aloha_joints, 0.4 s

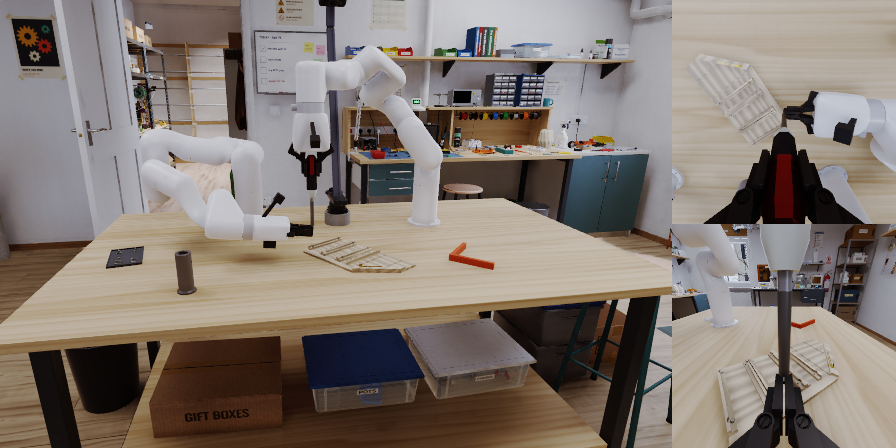R joints 81 -81 -116 154 -2 36 -115, 365 -165 854, 0 99 -11, 100 0 0, 2. L joints -70 -38 104 85 37 86 34, 366 -142 1041, 0 0 -100, 0 -100 0, 28. Camera 1562 -283 1245, -94 17 -30, 17 98 0
[-1.222, -0.666, 1.811, 1.476, 0.640, 1.496, 0.599, 0.32, 1.414, -1.409, -2.024, 2.685, -0.042, 0.620, -2.011, 0.02]

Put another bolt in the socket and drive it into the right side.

[-1.224, -0.665, 1.809, 1.464, 0.636, 1.507, 0.603, 0.00, 1.411, -1.414, -2.023, 2.684, -0.040, 0.627, -2.012, 0.00]
